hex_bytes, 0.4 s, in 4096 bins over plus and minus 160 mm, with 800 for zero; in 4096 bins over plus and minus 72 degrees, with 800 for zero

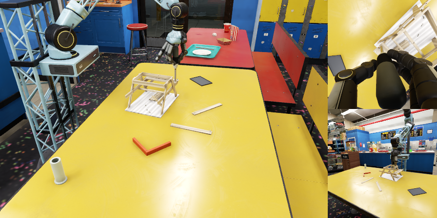R 64 487 1452, -6 100 -2, -93 -6 -35, 23, tips 0 -20 175, 30 19 177, 0 26 178, -30 107 171. Base. Camera 729, 0 49 87, 100 1 0

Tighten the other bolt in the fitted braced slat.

8017FB825800800800F1A800800800800800800800800800800800800800800800
